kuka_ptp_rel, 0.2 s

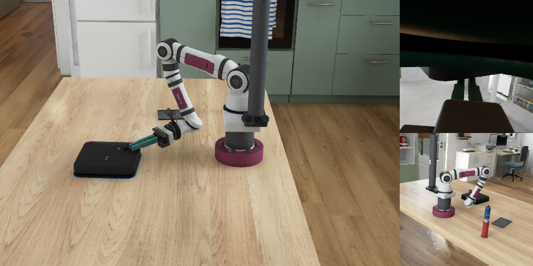R joints 31 74 134 76 116 -64, 366 33 50, 82 55 -13, -56 83 0, 6. Camera 144 1802 893, 0 -91 -41, -100 0 1

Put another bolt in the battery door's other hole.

PTP_REL {A1 -0.01, A2 0.02, A3 -0.02, A4 -0.06, A5 0.12, A6 -0.07}
GRIP(21.2)
